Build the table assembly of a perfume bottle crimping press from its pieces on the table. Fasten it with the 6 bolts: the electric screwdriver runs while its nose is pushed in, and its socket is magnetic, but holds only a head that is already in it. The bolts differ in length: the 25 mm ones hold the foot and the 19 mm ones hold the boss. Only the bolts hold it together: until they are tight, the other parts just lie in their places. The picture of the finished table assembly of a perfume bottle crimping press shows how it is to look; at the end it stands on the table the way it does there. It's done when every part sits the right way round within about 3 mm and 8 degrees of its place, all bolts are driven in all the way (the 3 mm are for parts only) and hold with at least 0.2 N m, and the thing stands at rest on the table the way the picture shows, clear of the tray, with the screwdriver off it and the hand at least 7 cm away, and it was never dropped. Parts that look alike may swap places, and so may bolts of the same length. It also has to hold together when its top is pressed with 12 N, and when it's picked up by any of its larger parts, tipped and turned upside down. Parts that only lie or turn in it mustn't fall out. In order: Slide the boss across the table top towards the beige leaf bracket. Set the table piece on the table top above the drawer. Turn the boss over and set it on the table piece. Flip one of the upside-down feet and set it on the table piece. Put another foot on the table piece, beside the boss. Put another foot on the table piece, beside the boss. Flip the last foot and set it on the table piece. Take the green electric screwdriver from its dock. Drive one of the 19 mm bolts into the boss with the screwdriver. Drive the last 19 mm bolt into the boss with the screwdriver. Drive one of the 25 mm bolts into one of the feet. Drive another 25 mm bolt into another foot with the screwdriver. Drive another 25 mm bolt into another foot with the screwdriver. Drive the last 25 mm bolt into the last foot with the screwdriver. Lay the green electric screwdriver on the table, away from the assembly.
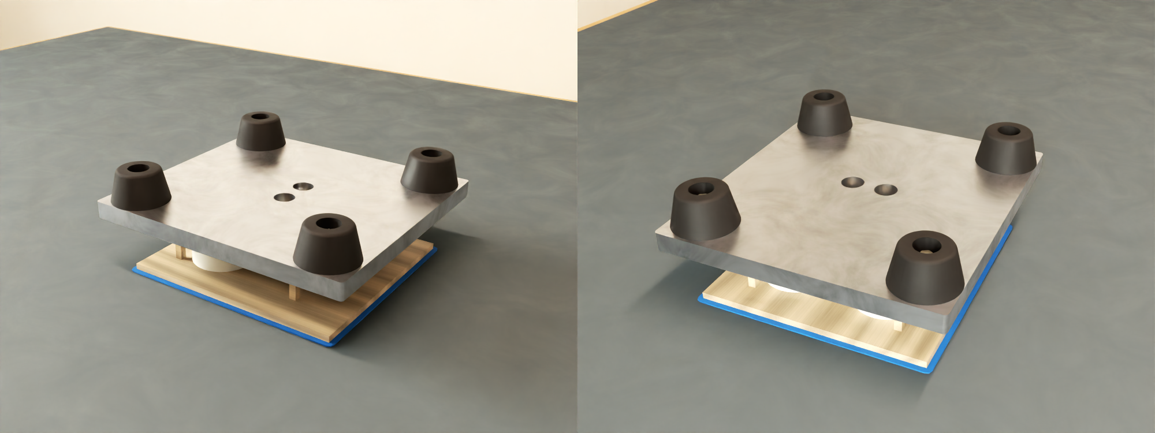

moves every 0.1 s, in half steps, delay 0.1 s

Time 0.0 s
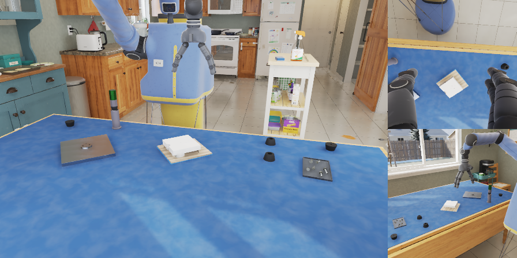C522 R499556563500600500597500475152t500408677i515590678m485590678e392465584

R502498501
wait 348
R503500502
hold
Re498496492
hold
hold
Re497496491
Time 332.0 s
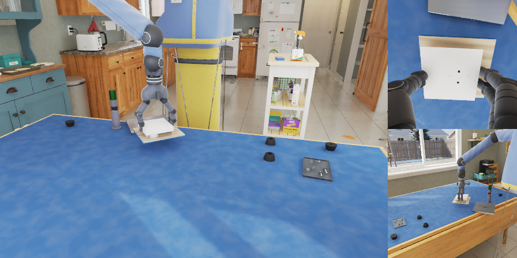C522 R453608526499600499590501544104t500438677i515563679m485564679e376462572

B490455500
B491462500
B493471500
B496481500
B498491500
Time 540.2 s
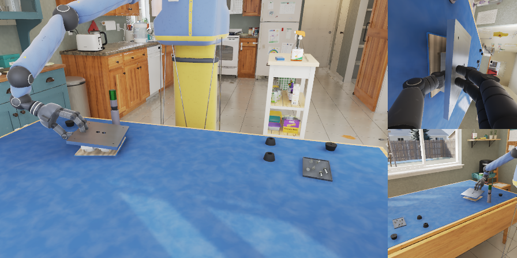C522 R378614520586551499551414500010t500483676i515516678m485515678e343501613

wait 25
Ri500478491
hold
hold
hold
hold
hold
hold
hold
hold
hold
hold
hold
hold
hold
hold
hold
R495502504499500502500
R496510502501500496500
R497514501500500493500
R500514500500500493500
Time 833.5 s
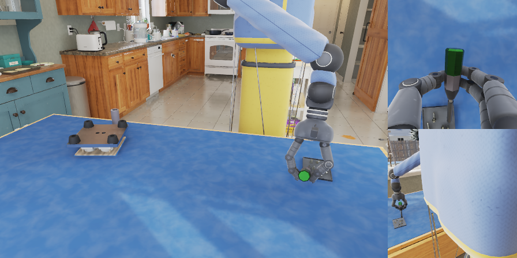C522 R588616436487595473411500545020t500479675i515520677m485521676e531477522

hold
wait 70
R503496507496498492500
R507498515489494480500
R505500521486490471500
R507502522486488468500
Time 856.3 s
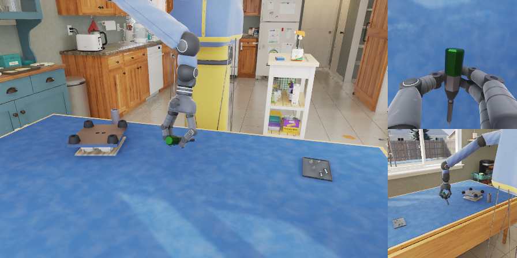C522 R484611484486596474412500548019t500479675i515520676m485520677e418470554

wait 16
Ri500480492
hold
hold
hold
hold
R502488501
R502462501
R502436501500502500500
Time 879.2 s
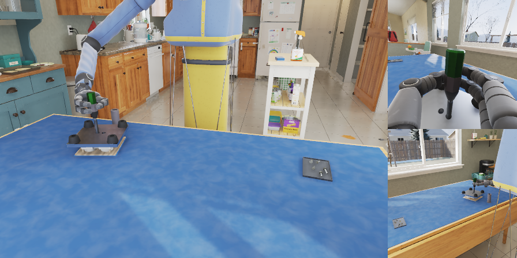C522 R396587520550505413413498450018t500480675i515519676m485519676e338540697

R502504504
hold
hold
hold
R502504504
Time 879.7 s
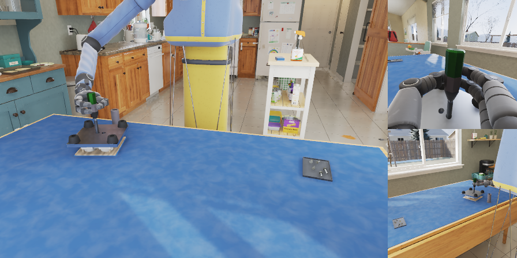C522 R396587520550505413413498450018t500480675i515519676m485519676e338540697

hold
R497504505t500516494i500489497m500480492
R495504507t500511497i500494499m500484494
Rt500509498i500496500m500486495
Rt500508498i500497500m500488496
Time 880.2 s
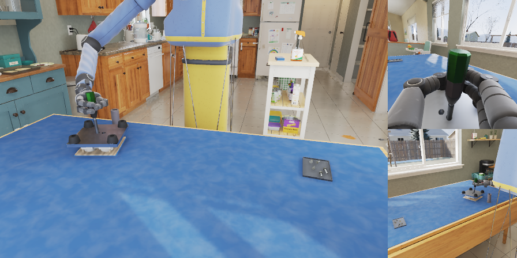C522 R397587520550505413413498450000t500490672i515507674m485511674e339540697

Rt500503500i500501501m500493497
Rt500500501i500504502m500496498
Rt500497502i500506503m500499500
Rt500496501i500507502m500502501
Ri500504501m500503502
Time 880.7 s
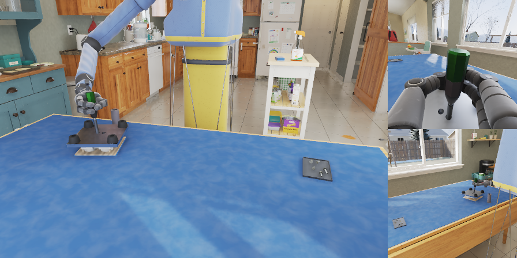C522 R396588520550505413413498450002t500487675i515511677m485511675e338540697

Rt500498500i500503500m500503501
Rm500503501
R501500506t500499500
R499500504i500502501
R499500504
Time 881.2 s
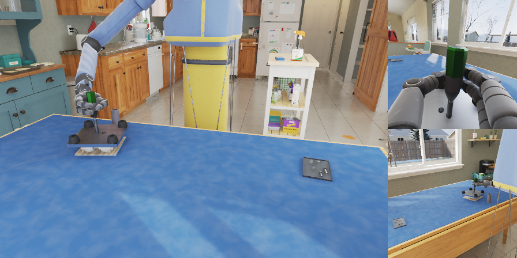C522 R396588520550505413413498450011t500482676i515515677m485517678e339540697

R501500503
hold
R502500504
hold
hold
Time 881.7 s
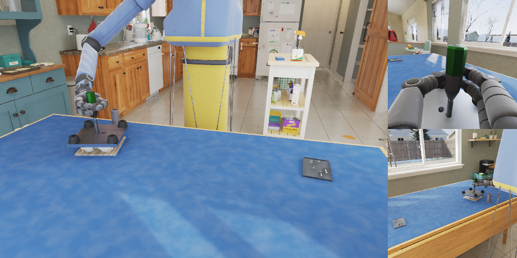C522 R396589520550505413413498450013t500482676i515516678m485517678e339540697

Rm500499499
hold
Rt500500501
hold
Rt500501500
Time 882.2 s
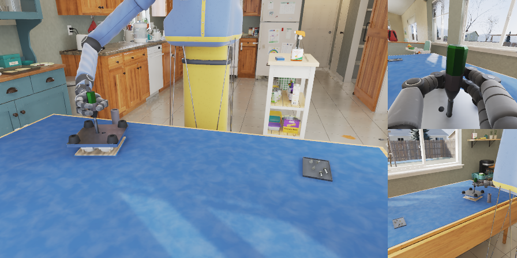C522 R396589520550505413413498450014t500481677i515517678m485518678e339540697

hold
hold
Rm500499500
hold
hold
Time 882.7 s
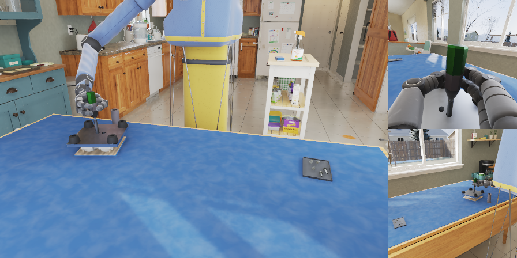C522 R396589520550505413413498450014t500481677i515517678m485518678e339540697

hold
hold
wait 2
Rt500500499
hold
hold
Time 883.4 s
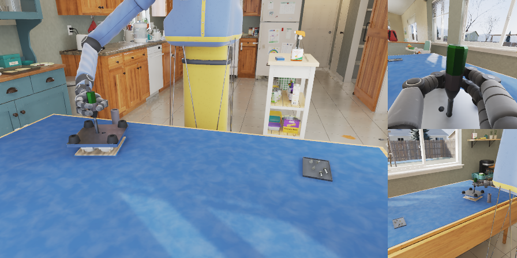C522 R396589520550505413413498450014t500481677i515517678m485518678e339540697

Rt500501500m500498499
Rt500503500i500498500m500496499
Rt500504499i500497499m500495498
Ri500498499m500496499
Rt500502499m500497499
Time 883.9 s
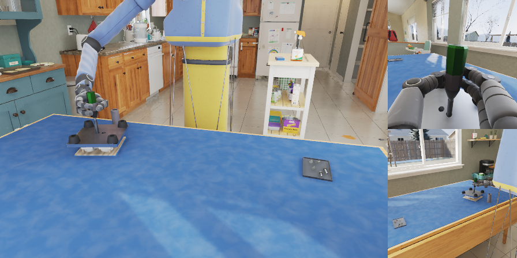C522 R396589520550505413413498450013t500482676i515516678m485518678e339540697

Ri500500499
Rt500501500i500501500m500498499
hold
Rt500501500
Rt500501500
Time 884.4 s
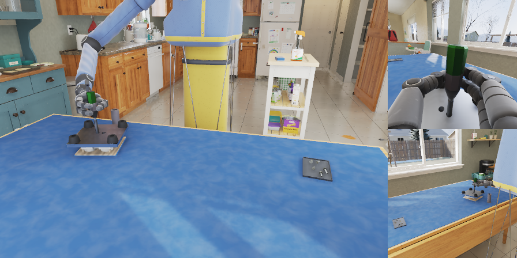C522 R396589520550505413413498450013t500481677i515517677m485518678e339540697

hold
Rm500498500
hold
hold
hold
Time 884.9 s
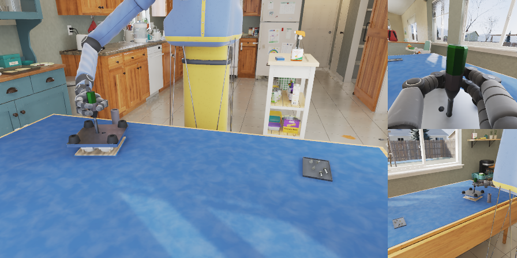C522 R396589520550505413413498450014t500481677i515517678m485518679e339540697

hold
hold
hold
hold
hold
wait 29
